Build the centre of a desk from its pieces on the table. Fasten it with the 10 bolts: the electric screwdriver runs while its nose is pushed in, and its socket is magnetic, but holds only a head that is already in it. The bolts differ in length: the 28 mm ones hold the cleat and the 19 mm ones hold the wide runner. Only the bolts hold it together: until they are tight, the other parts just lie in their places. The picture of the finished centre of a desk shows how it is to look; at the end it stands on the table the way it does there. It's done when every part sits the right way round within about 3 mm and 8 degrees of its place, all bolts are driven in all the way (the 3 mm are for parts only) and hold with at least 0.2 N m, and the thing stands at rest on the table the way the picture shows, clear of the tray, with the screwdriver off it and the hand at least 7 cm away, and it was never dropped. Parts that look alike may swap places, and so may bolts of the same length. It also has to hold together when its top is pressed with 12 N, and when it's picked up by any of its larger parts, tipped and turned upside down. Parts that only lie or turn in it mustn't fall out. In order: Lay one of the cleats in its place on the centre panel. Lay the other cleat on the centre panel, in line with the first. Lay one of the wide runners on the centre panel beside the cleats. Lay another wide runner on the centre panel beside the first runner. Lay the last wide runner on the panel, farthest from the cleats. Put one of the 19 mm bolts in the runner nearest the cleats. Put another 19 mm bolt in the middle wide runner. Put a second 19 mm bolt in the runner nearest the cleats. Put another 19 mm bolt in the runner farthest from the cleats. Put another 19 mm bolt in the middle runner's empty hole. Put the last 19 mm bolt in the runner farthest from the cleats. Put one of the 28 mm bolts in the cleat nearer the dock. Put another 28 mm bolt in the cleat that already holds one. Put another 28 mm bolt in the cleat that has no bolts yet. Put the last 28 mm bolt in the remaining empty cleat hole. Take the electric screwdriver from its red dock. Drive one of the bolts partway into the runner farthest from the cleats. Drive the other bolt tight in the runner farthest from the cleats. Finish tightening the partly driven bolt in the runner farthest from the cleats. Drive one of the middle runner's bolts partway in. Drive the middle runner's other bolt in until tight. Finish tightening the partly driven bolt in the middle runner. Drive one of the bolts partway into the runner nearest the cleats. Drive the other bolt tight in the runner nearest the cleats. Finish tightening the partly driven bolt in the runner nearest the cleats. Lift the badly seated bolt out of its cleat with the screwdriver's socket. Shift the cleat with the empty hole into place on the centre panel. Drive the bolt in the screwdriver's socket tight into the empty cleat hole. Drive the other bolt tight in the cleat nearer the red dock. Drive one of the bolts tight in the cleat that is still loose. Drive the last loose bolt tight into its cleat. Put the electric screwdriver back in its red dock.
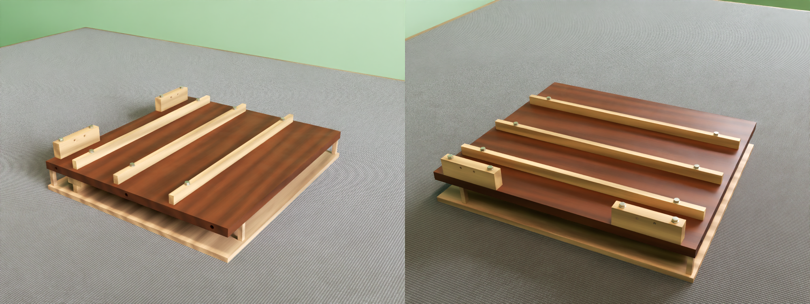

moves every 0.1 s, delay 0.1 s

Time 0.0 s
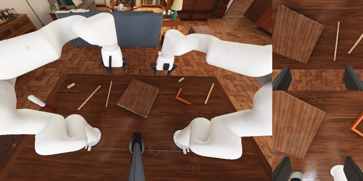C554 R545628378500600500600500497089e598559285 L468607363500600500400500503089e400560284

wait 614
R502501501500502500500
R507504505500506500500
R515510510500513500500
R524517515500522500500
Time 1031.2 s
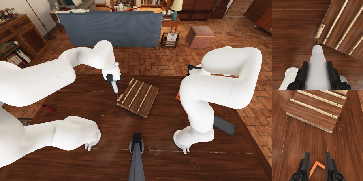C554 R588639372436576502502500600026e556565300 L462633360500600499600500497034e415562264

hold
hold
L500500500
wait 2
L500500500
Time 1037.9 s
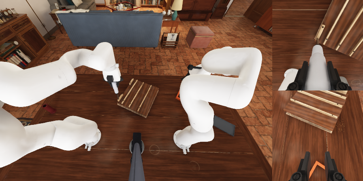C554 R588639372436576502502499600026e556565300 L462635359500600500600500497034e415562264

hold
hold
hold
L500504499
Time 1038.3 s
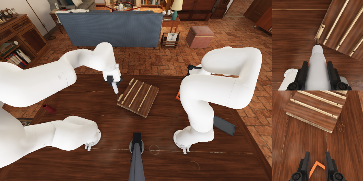C554 R588639372436576502502499600026e556565300 L462635359500600500600500497034e415562264

hold
hold
L499504499
hold
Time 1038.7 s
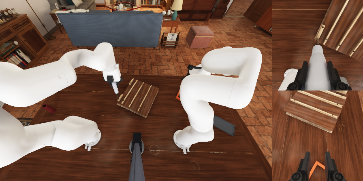C554 R588639372436576502502499600026e556565300 L462635359500600500600500497034e415562264

hold
L500504499
hold
hold
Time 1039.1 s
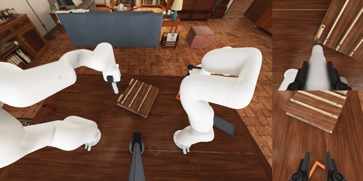C554 R588639372436576502502499600026e556565300 L462635359500600500600500497034e415562264

hold
hold
L500504499
hold
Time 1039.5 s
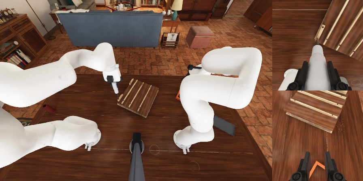C554 R588639372436576502502499600026e556565300 L462635359500600500600500497034e415562264

hold
L499504499
hold
hold
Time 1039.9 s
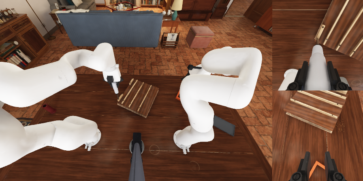C554 R588639372436576502502499600026e556565300 L462636359500600500600500497034e415562264

L500505499
hold
L500504499
hold
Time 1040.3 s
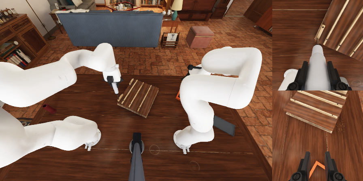C554 R588639372436576502502499600026e556565300 L462636359500600500600500497034e415562264

hold
hold
hold
hold
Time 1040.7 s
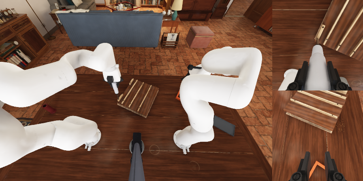C554 R588639372436576502502499600026e556565300 L462636359500600500600500497034e415562264

L500504499
hold
hold
hold
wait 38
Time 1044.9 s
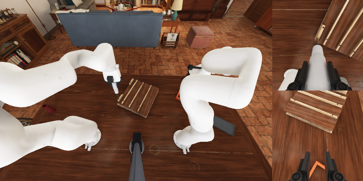C554 R588639372436576502502499600026e556565300 L462636359500600500600500497034e415562264

hold
hold
hold
hold
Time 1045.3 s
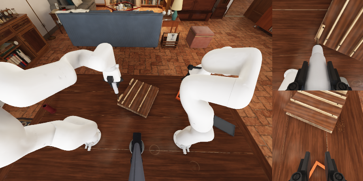C554 R588639372436576502502499600026e556565300 L462636359500600500600500497034e415562264

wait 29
L500503500500499500500
L500501500500495500500
L500499501500493500500
L500499501
L500498501
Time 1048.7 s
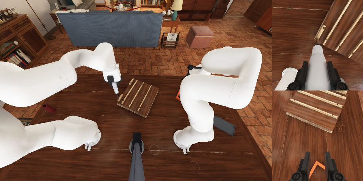C554 R588639372436576502502499600026e556565300 L462635359500600500600500503034e416562264

L500497501
L500496501
L500495501
L500494501
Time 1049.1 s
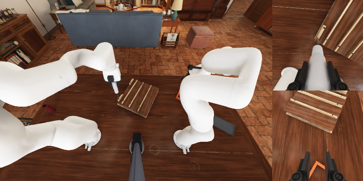C554 R588639372436576502502500600026e556565300 L462635360500600500600500504034e416562264

L500493500
L500494500
L501491502
L504489507499501500500
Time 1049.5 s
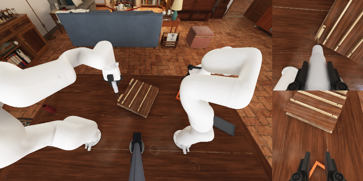C554 R588639372436576502502500600026e556565300 L462633360500600500600500504034e416562264

L510487516499503500500
L514488522500505500500
L514492519501505500500
L510495514
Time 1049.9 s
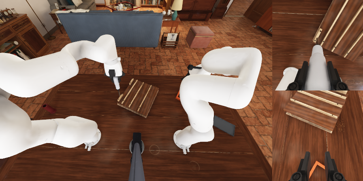C554 R588639372436577502502499600026e556565300 L466628366500600499600500500034e417560271

L505498506500501500500
hold
L500499500
hold
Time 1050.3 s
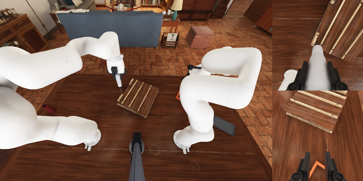C554 R588639372436577502503499600026e556565300 L468627369500600500600500497034e419559275

hold
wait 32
L500501501
L500503502
L500505502
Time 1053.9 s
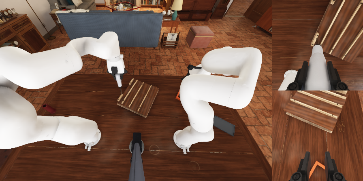C554 R588639372436576502502500600026e556565300 L468628370500600500600500497034e419559275

L500504502
L500503502
L500503502
L500504502
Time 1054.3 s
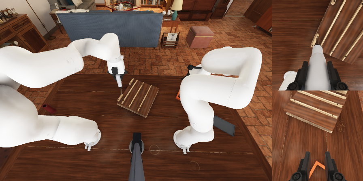C554 R588639372436576502502500600026e556565300 L468630371500600500600500497034e419559276

L500504501
L500502501
hold
hold
